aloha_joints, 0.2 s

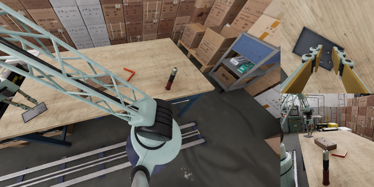R joints -18 47 87 0 45 10, 868 278 49, 2 0 -100, 15 -99 0, 30. Torso joints 9. Base. Camera 17 148 668, 29 -49 -82, -86 -51 0
[-0.321, 0.829, 1.515, -0.002, 0.782, 0.179, 0.17, 0.009, 0.000, 0.000, 0.000]

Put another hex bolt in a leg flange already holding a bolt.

[-0.321, 0.831, 1.515, -0.001, 0.780, 0.170, 0.12, 0.009, 0.000, 0.000, 0.000]
